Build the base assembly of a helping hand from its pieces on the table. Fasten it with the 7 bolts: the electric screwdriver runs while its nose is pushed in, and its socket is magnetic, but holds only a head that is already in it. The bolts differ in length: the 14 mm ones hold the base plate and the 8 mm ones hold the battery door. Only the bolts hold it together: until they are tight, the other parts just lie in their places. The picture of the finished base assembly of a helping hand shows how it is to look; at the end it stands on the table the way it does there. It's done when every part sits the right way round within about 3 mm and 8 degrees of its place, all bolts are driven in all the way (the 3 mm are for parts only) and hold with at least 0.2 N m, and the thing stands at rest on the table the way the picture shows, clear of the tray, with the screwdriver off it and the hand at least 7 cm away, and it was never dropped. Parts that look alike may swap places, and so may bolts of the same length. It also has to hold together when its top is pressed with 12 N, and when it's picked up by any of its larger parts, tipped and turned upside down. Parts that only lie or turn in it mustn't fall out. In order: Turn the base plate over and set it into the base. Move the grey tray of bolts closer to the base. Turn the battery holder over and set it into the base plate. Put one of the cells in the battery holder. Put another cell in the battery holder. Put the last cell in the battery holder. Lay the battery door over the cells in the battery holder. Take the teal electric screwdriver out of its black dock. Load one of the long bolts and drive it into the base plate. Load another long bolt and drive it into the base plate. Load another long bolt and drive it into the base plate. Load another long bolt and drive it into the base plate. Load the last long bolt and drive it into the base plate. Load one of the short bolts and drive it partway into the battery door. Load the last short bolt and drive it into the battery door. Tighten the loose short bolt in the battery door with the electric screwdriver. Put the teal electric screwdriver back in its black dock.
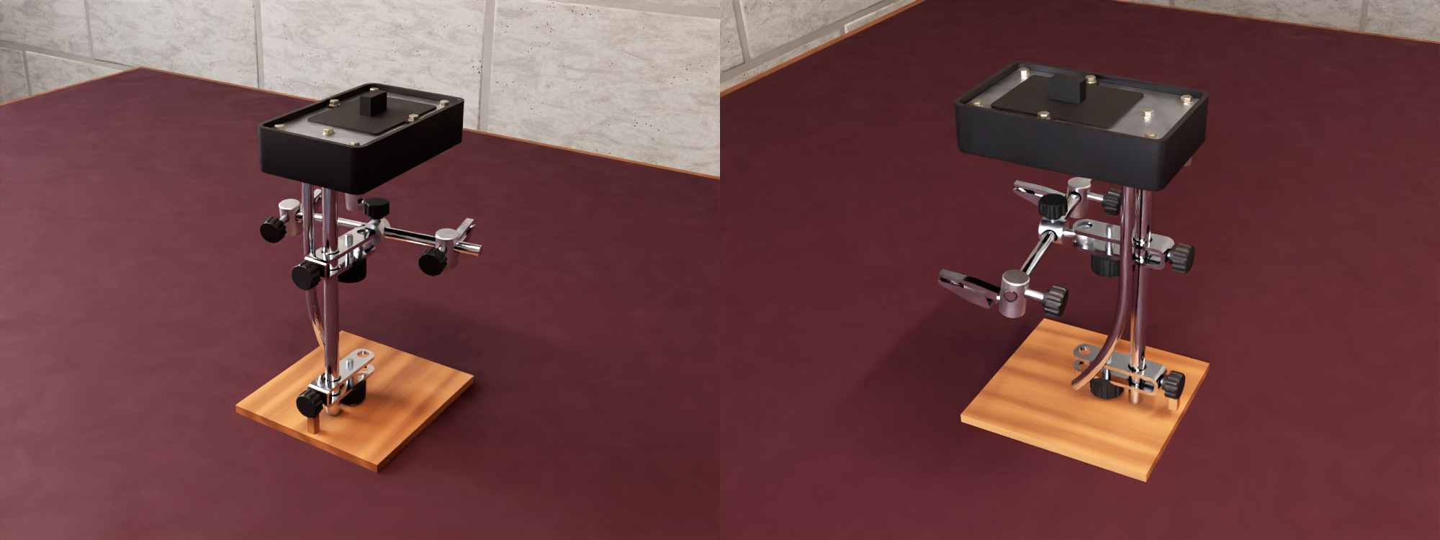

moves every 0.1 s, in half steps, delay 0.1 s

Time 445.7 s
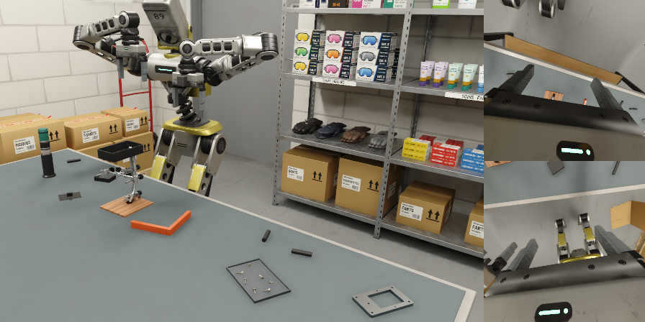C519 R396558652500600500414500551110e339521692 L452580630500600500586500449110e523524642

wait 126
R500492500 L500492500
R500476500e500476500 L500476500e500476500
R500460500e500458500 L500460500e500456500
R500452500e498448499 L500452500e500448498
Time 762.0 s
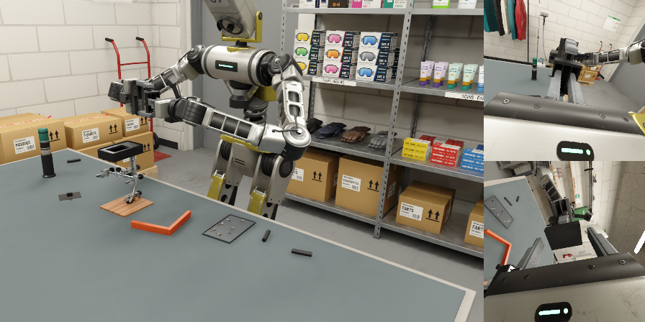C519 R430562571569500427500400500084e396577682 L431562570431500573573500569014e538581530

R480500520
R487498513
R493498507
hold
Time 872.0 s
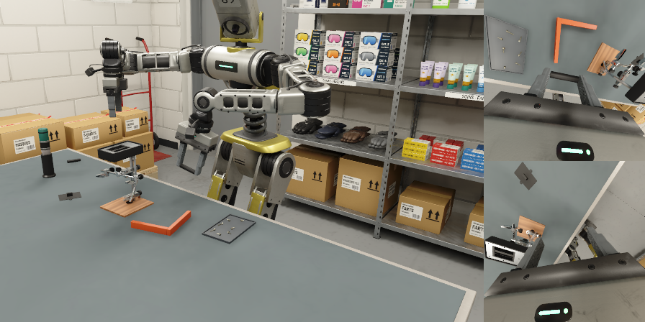C519 R391582607500600500494500600084e386545677 L460604534475597508411474537054e548549519

L418468535509442487500
L418470533509444487500
L415470531508444485500
L416470533506442486500
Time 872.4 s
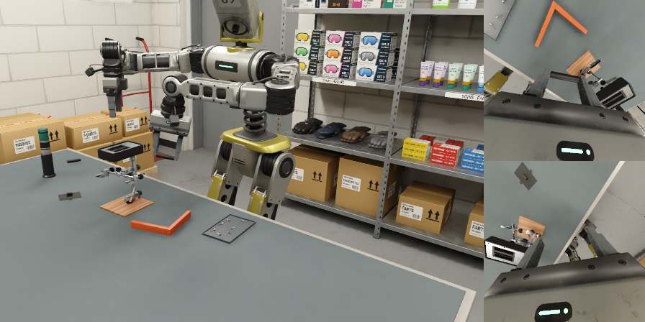C519 R391582607500600500494500600084e386545677 L443597541482598505402483496054e525548518

L417470535505442488500
L417474535503442489500
L414476534501442489500
L416478533501442489500
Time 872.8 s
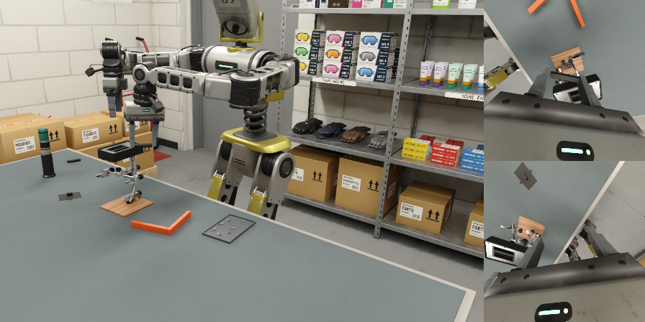C519 R391582607500600500494500600084e386545677 L425591548491600503411493454054e502544526

L418478535499444490500
L426484530499450490500
L437494525498458492500
L455506517499470496500
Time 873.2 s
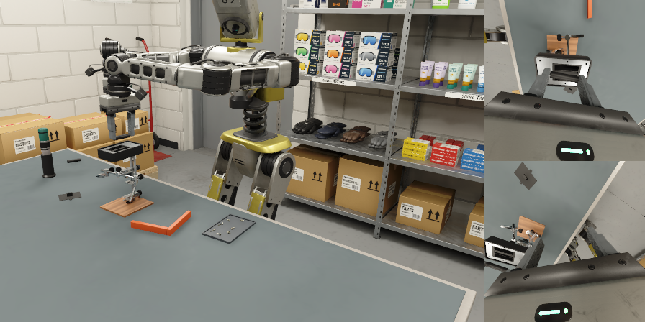C519 R391582607500600500494500600084e386545677 L408587555499600501435500424054e482540541

L475516507498482499500
L490520501
L496516499500498500500
L498508501
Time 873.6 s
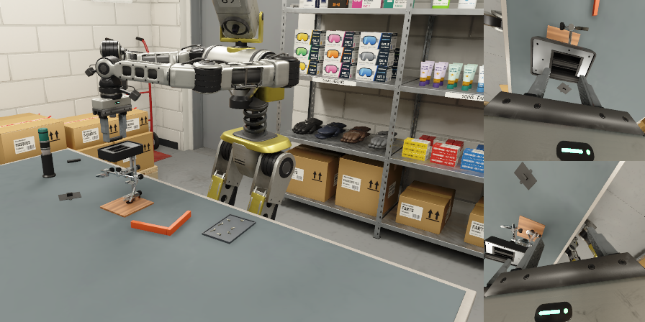C519 R391582607500600500494500600084e386545677 L403590557500600500445500417054e475540549

L500504500
hold
hold
hold
hold
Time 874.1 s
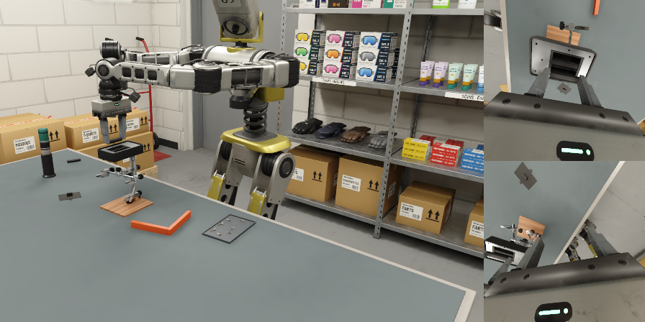C519 R391582607500600500494500600084e386545677 L403591557500600500444500417054e475540549

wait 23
L501502502504500499500
L501504504507500496500
L503508503508500493500
L503510503508500493500
L502510501507500496500
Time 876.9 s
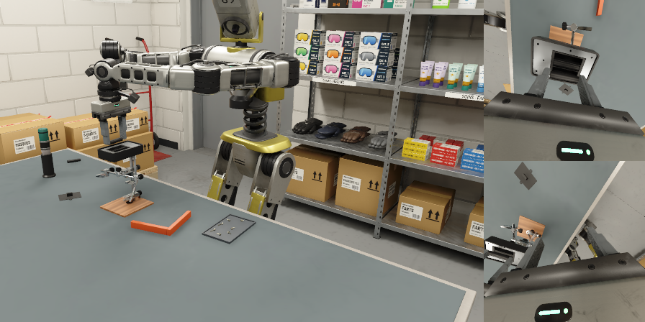C519 R391582607500600500494500600084e386545677 L404592557503600504445505417054e474541551

L501508502
L500504500502500499500
hold
hold
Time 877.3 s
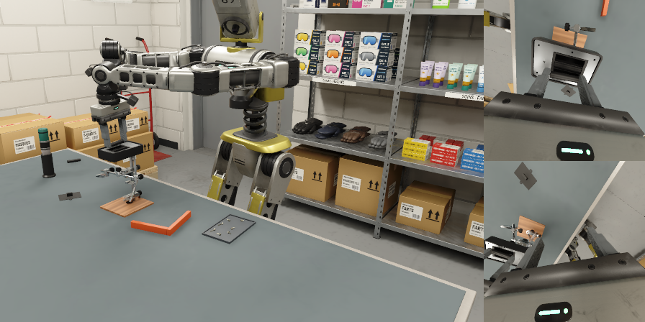C519 R391582607500600500494500600084e386545677 L404594558505600507445509417054e473542552

hold
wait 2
L500504500
L500508500
L500510500
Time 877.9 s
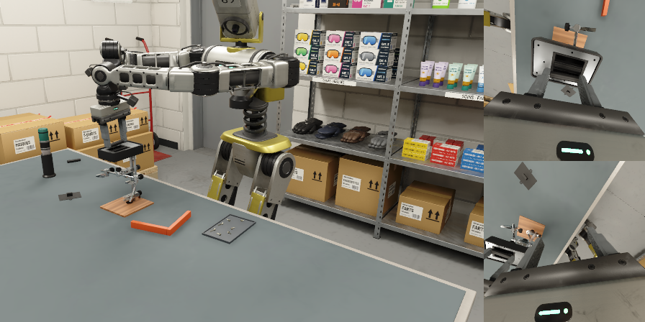C519 R391582607500600500494500600084e386545677 L404594558505600508445509417054e473542552

L498508499
hold
L497502497
L496500495
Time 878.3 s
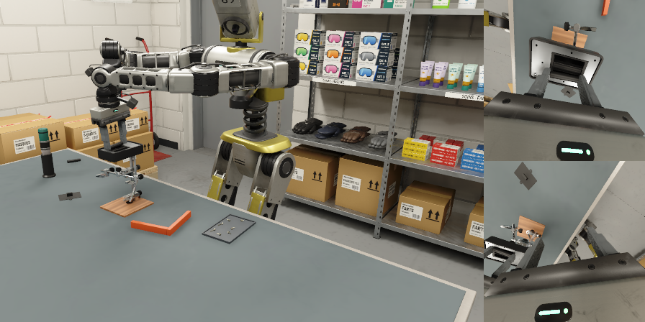C519 R391582607500600500494500600084e386545677 L404595558505600508445509417054e473543552

hold
L497498497
hold
hold
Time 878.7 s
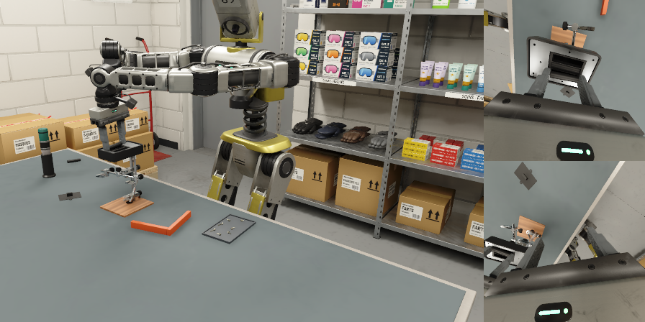C519 R391582607500600500494500600084e386545677 L403595557505600508445509417054e472543553

L500500500
hold
hold
hold
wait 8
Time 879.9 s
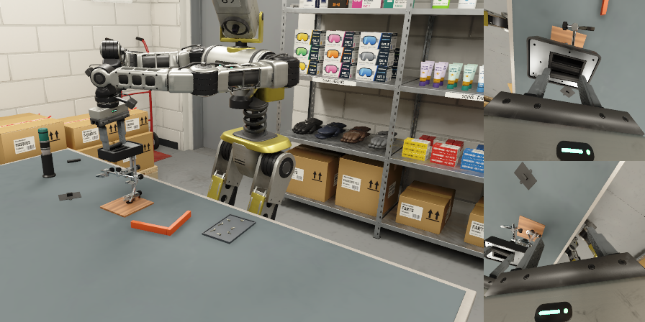C519 R391582607500600500494500600084e386545677 L403595557505600508445509417054e472543553

L500502500498500501500
L500502500495500504500
L502502499493500504500
L501502498493500504500
L499504498493500504500
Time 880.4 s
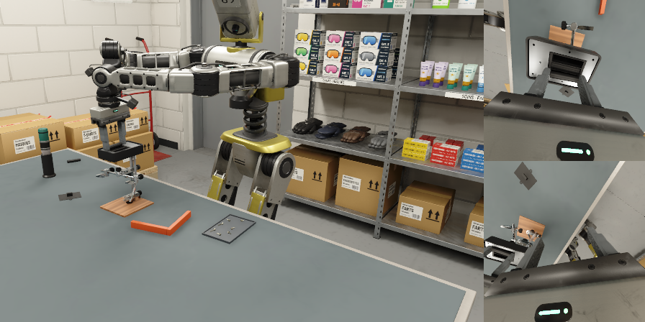C519 R391582607500600500494500600084e386545677 L403596557503600504445505417054e474543551

L499504498493502506500
L499504498
L499504498498500501500
L499506498
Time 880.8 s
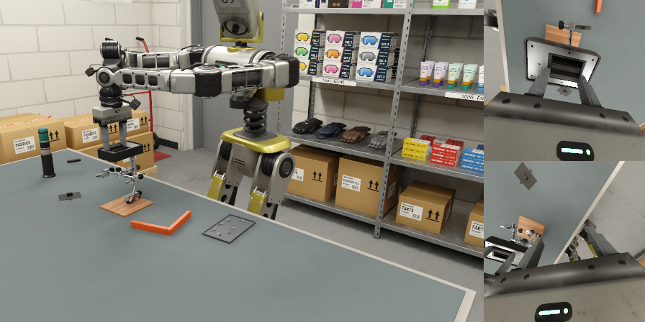C519 R391582607500600500494500600084e386545677 L403596557500600500444500417054e475543549

L498506499
L500500500
L499500498
hold
